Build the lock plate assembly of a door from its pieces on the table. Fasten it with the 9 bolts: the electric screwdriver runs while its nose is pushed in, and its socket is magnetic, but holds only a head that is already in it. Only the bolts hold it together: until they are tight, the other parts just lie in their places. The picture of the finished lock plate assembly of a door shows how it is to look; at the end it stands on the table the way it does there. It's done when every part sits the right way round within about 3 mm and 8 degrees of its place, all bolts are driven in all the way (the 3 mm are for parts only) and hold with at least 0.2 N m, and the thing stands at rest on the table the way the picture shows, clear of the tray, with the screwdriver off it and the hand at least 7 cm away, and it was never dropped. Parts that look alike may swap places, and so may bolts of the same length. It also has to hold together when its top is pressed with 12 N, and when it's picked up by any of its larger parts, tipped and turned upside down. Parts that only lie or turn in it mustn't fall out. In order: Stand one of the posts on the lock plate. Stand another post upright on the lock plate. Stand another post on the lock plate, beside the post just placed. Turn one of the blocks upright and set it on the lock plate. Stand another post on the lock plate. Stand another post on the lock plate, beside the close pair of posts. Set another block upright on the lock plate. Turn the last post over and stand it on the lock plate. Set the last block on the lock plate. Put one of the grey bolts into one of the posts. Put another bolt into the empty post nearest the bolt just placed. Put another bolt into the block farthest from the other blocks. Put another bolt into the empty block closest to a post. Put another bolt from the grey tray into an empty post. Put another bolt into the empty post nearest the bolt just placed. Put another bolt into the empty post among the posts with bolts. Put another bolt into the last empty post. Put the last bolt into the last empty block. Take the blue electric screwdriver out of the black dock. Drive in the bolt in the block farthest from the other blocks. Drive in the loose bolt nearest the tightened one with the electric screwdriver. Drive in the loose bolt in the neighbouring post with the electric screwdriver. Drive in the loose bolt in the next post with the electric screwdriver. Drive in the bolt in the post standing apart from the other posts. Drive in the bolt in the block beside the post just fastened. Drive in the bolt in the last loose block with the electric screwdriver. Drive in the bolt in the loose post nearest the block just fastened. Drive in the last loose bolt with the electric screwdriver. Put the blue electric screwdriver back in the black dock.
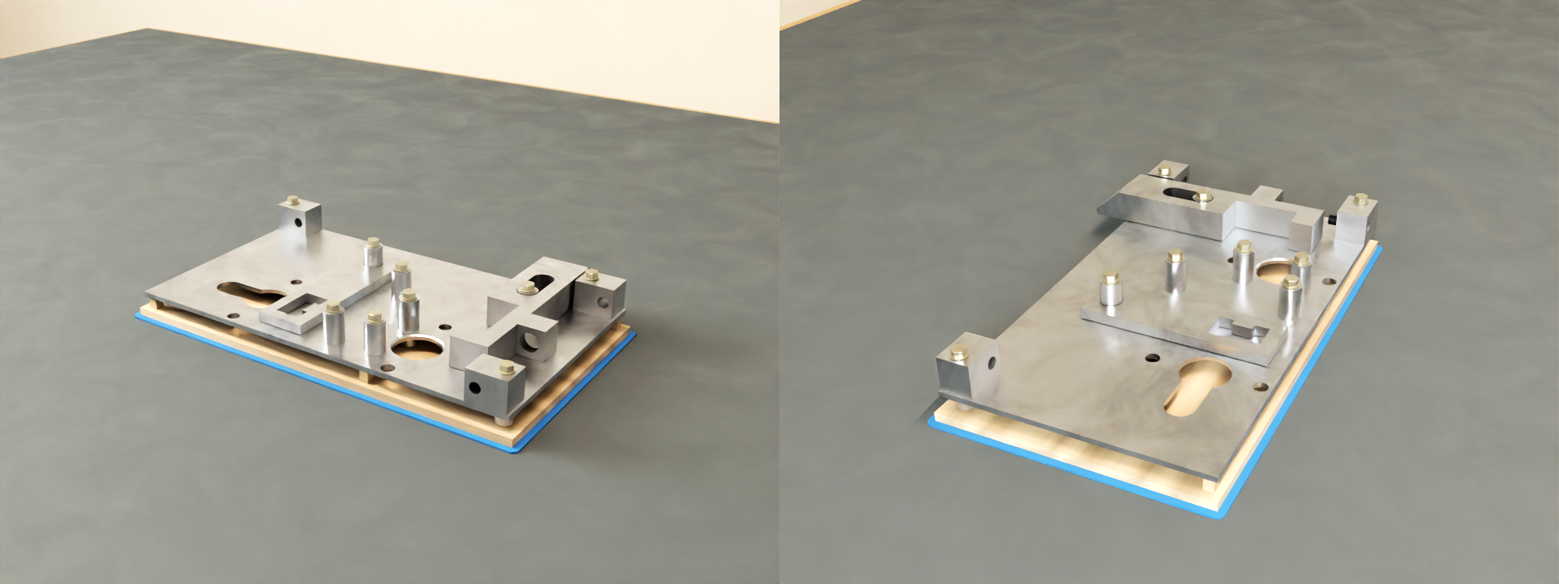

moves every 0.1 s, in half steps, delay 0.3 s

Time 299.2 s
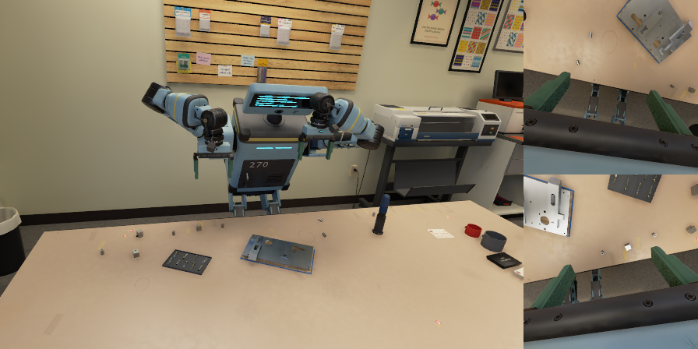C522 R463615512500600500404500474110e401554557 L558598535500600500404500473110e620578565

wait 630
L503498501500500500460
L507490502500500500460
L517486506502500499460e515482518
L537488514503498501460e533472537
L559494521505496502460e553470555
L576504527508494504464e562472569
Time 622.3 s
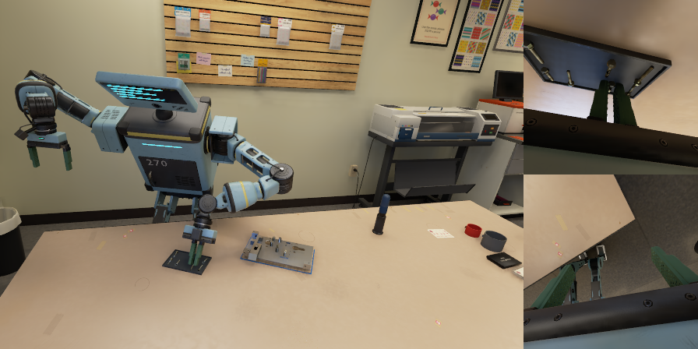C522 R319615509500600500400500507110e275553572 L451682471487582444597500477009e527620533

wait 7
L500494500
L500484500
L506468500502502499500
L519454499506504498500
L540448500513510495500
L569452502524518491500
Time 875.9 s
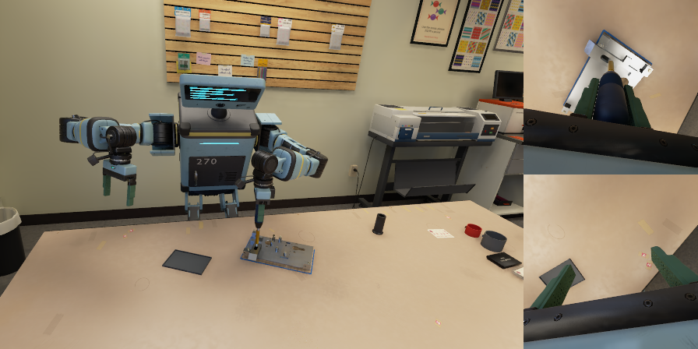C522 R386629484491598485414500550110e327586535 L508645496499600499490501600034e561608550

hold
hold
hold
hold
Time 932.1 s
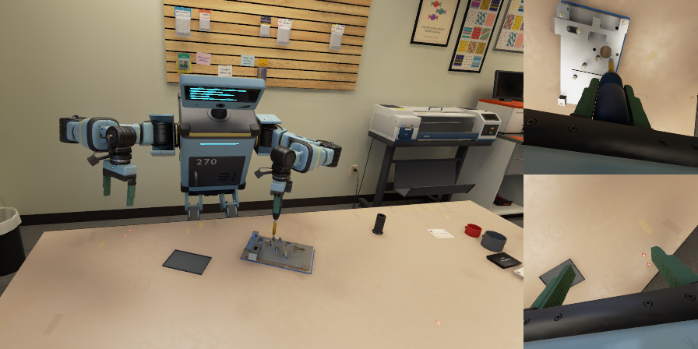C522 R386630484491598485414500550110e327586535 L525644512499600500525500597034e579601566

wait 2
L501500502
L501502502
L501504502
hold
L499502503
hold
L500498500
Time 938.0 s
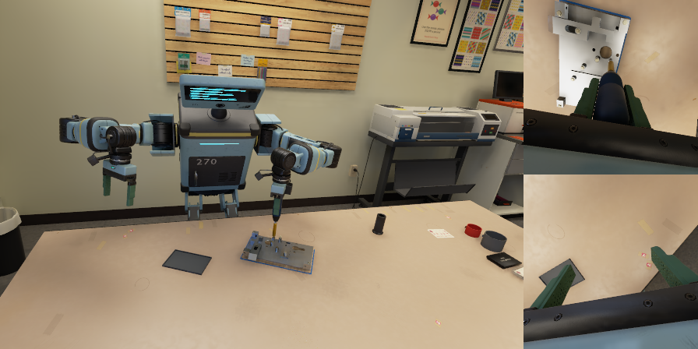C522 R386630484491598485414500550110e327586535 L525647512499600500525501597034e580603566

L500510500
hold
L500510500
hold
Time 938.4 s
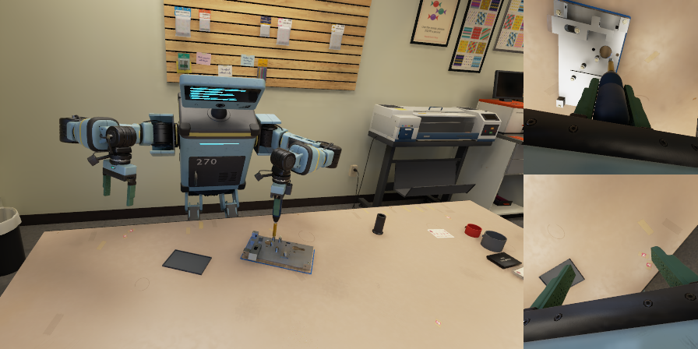C522 R386629484491598485414500550110e327586535 L525647512500600500525500597034e579603566

hold
hold
Le496544500
hold
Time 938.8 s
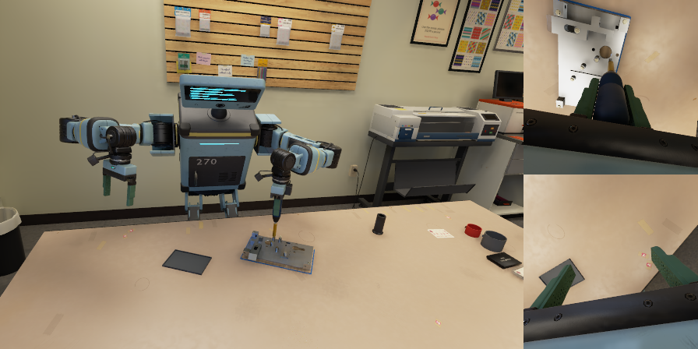C522 R386629484491598485414500550110e327586535 L525647512499600500525500597034e580603566

L500510500
L500510500
hold
hold
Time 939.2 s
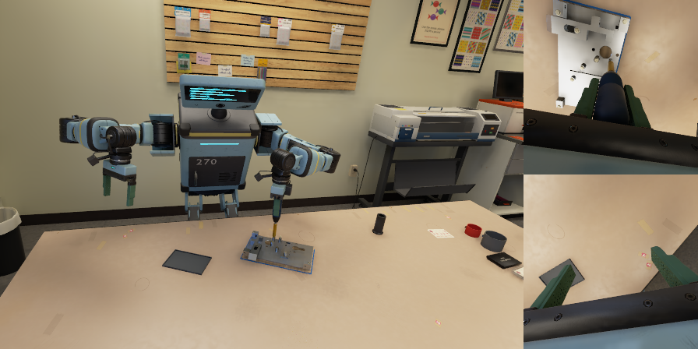C522 R386630484491598485414500550110e327586535 L525647512500600500525500597034e579608566

L500510500
L500512500
hold
hold
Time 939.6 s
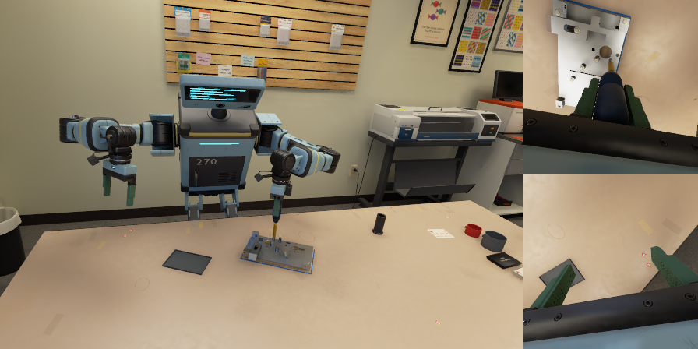C522 R386629484491598485414500550110e327586535 L525648512500600500525500597034e579608566

L500510500
hold
L500512500
hold
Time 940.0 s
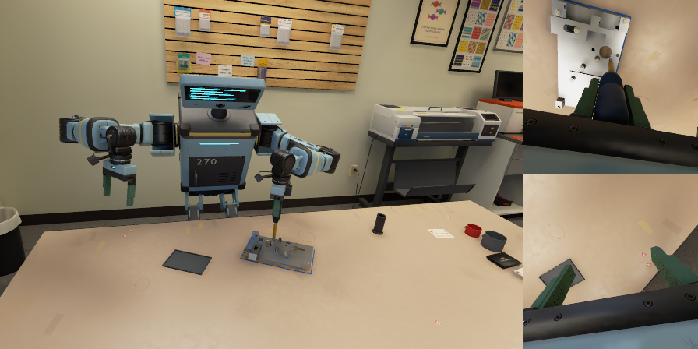C522 R386629484491598485414500550110e327586535 L525648512500600500525500597034e579608566

hold
hold
L500510500
L500512500
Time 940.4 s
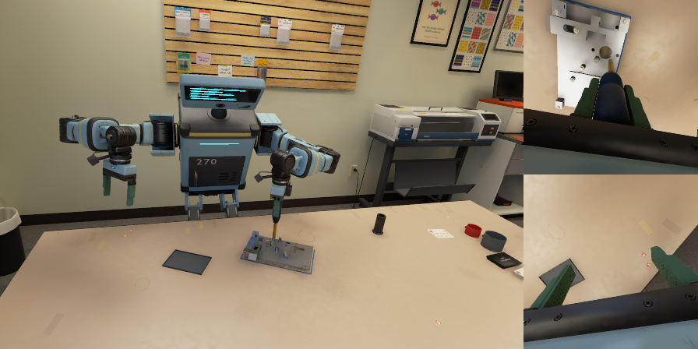C522 R386629484491598485414500550110e327586535 L525648512500600500525500597034e579609566

hold
hold
hold
hold
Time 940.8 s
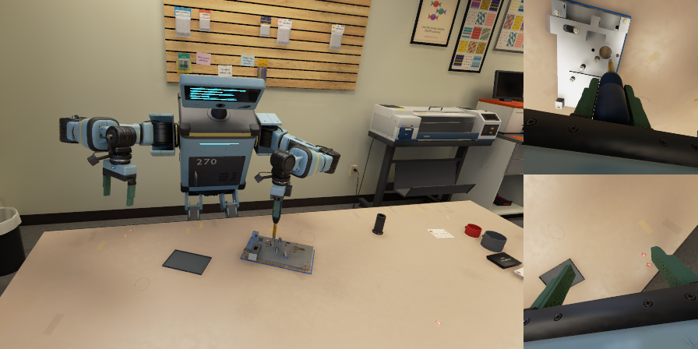C522 R386629484491598485414500550110e327586535 L525649512500600500525500597034e579609566

L501512502
hold
hold
L500512500
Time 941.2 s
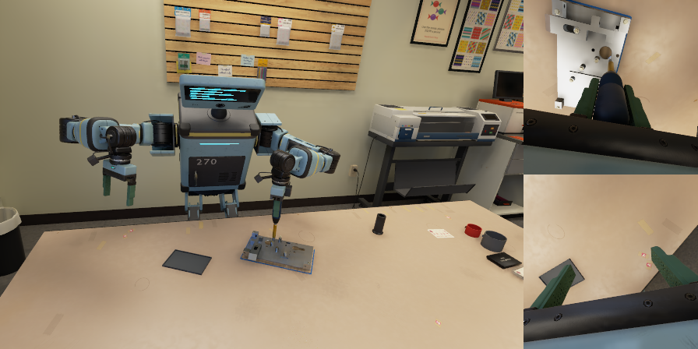C522 R386629484491598485414500550110e327586535 L525649512500600500525500597034e579609566

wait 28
L500510500
L500502500
L500492500
L501476502
L505460502e505470502
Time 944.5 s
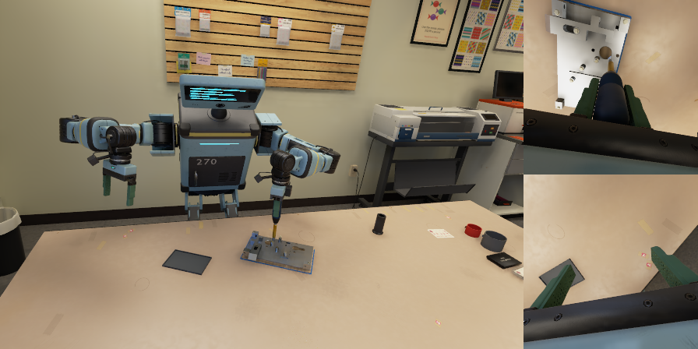C522 R386629484491598485414500550110e327586535 L525649512500600500525501597034e579609566

L520452501e512456508
L530464499
L527482498
L518496497
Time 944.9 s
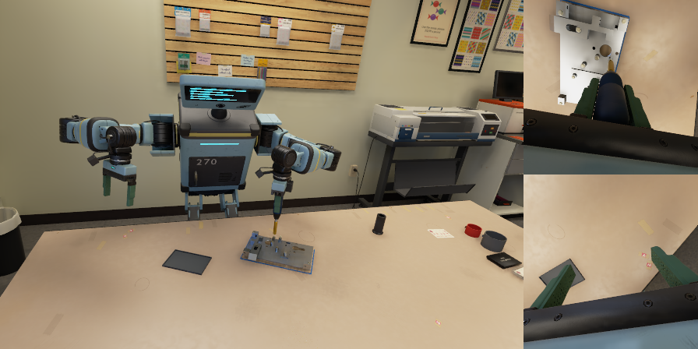C522 R386629484491598485414500550110e327586535 L526642513499600500525501597034e579606566

L508502499
hold
hold
hold
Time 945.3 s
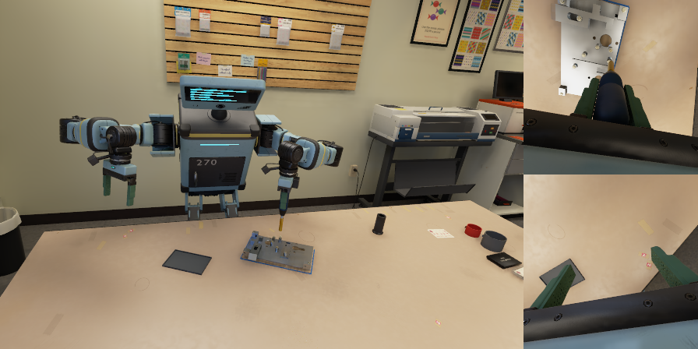C522 R386629484491598485414500550110e327586535 L531640512499600500525500597034e581602568

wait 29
L501498497
L502498495
L502500495
L501502497
L499504498
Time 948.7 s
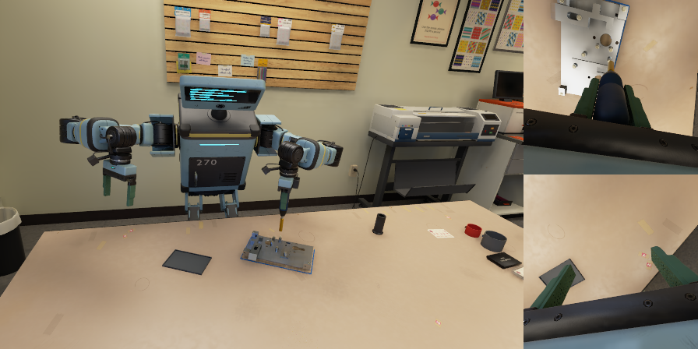C522 R386630484491598485414500550110e327586535 L531640512499600500525500597034e581602568

L499506498
L499508498
L500508500
L500508500
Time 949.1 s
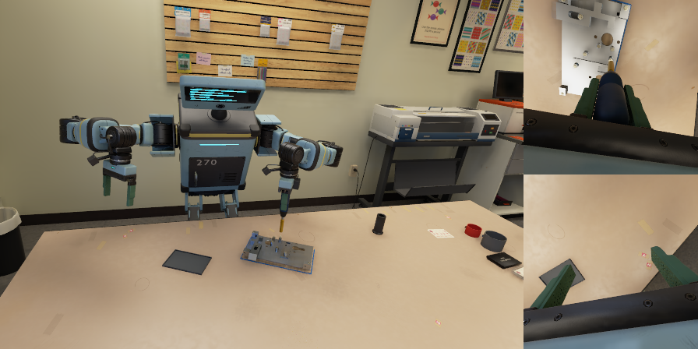C522 R386630484491598485414500550110e327586535 L531641511499600500525500597034e581602568

L500510500
L500508500
hold
L500500500
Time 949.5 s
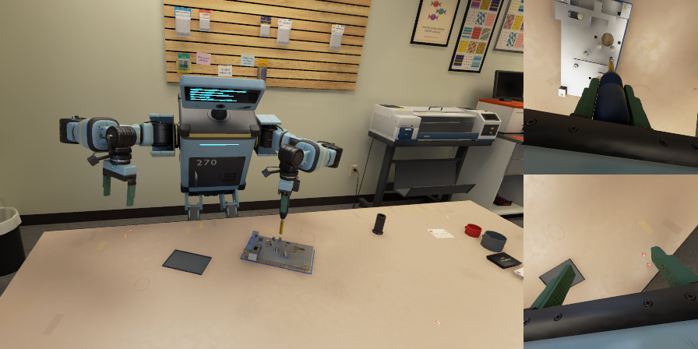C522 R386630484491598485414500550110e327586535 L531643511499600500525500597034e581603568

hold
L500500500
hold
hold
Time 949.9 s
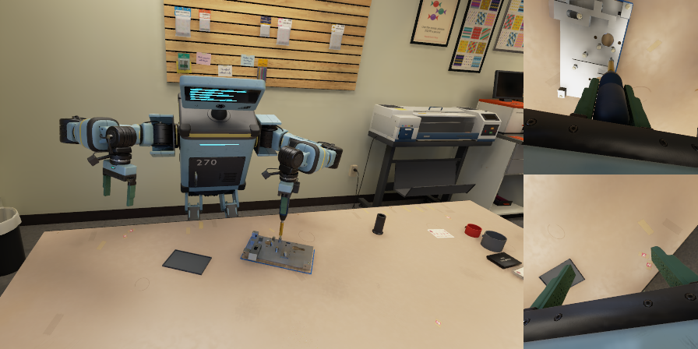C522 R386630484491598485414500550110e327586535 L531644511499600500525500597034e581604568

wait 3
L500500500
L501502502
L501504502
L501504502
hold
L500502500
